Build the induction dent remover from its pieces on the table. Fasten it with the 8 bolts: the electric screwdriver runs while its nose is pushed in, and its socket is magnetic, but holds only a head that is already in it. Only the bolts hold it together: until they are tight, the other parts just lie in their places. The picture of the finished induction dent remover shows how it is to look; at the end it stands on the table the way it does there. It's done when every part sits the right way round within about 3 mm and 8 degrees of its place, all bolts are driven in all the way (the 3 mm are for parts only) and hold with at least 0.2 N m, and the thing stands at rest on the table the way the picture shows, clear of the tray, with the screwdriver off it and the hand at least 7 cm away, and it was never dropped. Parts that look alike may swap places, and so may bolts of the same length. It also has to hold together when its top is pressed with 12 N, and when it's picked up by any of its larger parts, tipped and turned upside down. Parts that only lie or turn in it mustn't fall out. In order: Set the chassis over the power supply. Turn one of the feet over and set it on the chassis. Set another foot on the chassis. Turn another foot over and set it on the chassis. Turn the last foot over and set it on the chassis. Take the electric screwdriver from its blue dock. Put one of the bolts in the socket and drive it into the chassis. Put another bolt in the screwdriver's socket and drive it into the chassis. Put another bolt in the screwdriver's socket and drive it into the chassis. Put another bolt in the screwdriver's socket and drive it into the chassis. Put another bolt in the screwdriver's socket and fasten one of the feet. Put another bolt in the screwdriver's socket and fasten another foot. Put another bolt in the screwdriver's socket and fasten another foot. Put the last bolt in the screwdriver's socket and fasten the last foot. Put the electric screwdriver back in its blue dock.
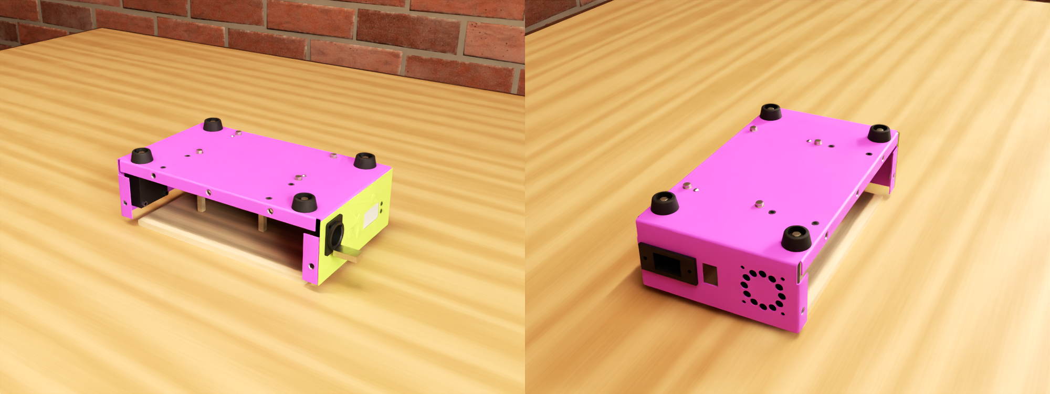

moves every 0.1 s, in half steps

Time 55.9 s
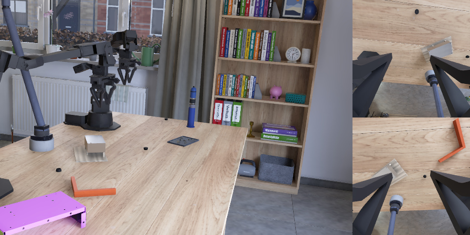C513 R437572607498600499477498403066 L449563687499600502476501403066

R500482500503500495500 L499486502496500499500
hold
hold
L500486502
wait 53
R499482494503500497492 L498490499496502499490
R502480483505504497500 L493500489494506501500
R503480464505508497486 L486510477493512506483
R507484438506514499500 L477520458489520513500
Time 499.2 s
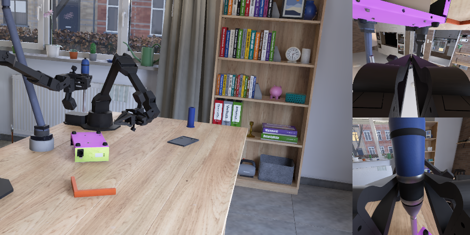C513 R413554671543493590590501457034 L440601655425513435565496424002

R625432465511526493500
R630450466509526494500
R625460465507524494500
R609460467509522494500
R589462468511518493500
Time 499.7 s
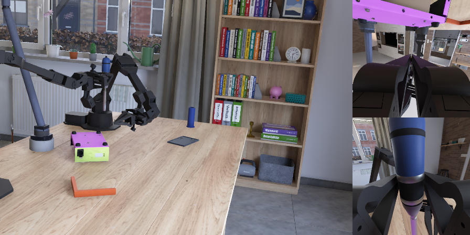C513 R437552665557493582582501443034 L440601655425513435565496424002

R564474474509512494500
R542484477507508494500
R525488484
R514486488
R508488490
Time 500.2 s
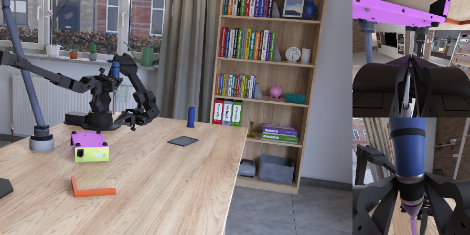C513 R446555662561492579579501438034 L440601655425513435565496424002

R506488492
R506484492
R506482492
hold
hold
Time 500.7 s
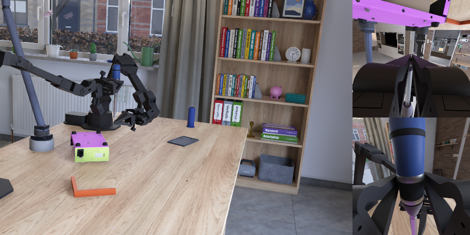C513 R447558662561492579579501439034 L440601655425513435565496424002

hold
hold
hold
hold
hold
R500470494
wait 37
R500468492
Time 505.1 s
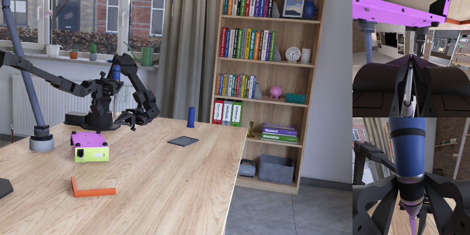C513 R447558661561493579579500439034 L440601655425513435565496424002

hold
R500470492
R502470491
R502472493
R502474493
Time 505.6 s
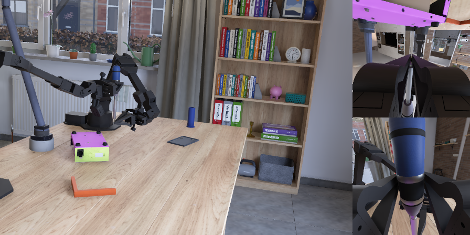C513 R446559661561492579579500439034 L440601655425513435565495424002

R502476493
R502478493
hold
hold
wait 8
R501478496506502499500 L503476495493500498500
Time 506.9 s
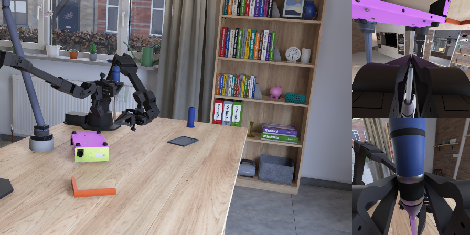C513 R447559661561492579579500439034 L440601655425513435565495424002

R500490498502500500500 L501468496491500498500
R498506500499500502500 L500460494489500497500
R499522502495500503500 L500450492487500497500
R499534502493500506500 L500444492485500498500
R499536502493500506500 L500442492
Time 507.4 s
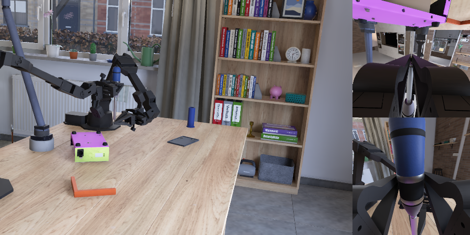C513 R447560661562493578579501438034 L440601655425513435565495424002

hold
hold
hold
hold
R498512500497500503500 L502446493
